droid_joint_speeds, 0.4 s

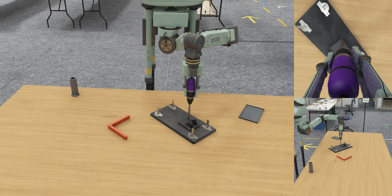R joints -68 105 77 105 -107 -98 -45, 680 111 173, 0 1 -100, -10 100 1, 36. Torso joints 601. Base. Camera 1822 23 788, -86 -9 -50, -10 100 -1

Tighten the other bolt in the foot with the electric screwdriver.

[0.00, 0.00, 0.00, 0.00, 0.00, 0.00, 0.00, 0.83, 0.000, 0.000, 0.000, 0.000]
